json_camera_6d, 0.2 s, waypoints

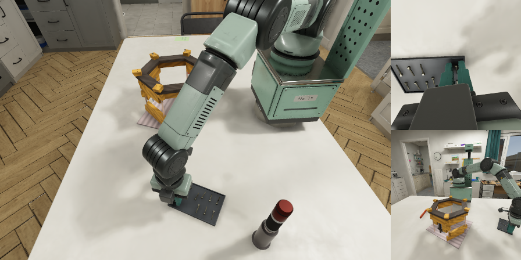R -58 201 589, 2 66 75, -97 -18 19, 12. Camera 584, -1 -70 -72
{"arm": {"position": [-0.058, 0.201, 0.589], "rotation": [-0.261, 0.725, -0.638, -0.965, -0.182, 0.188], "gripper": 0.012}}

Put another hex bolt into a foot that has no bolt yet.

{"arm": {"position": [-0.059, 0.206, 0.594], "rotation": [-0.318, 0.714, -0.624, -0.948, -0.223, 0.228], "gripper": 0.000}}
